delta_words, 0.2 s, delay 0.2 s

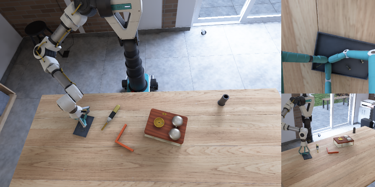R -485 1066 406, 0 100 0, -54 0 -84, 3, tips 0 -8 166, 7 4 165, -7 4 167. Base. Camera 1808, -8 86 50, 100 9 0

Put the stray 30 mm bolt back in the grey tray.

R right 0 open 12t500493501i506504501m493504500 B500500500
